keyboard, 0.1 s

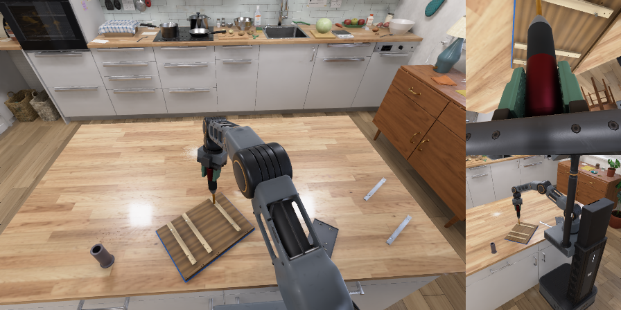R -81 623 568, -12 97 -23, 89 0 -45, 35. Base. Camera 829, 0 68 73, 100 0 0

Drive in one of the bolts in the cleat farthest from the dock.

> x10
